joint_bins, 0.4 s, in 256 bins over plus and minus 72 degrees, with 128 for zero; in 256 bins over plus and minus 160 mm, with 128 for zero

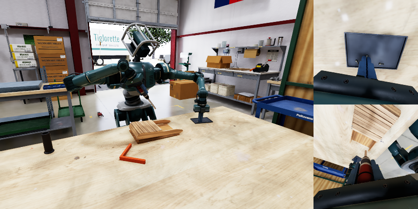R joints 88 56 -66 124 -66 76 -56, 357 -100 275, 0 58 -81, -82 -47 -33, 30. L joints 68 73 -87 110 -103 75 -168, 392 356 15, 0 0 -100, 44 90 0, 2. Torso joints 328. Base. Camera 1267 -503 512, -84 46 -30, 48 88 1

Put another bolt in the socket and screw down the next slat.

128 128 128 128 128 128 128 0 130 129 130 130 130 132 128 1 128 128 128 128
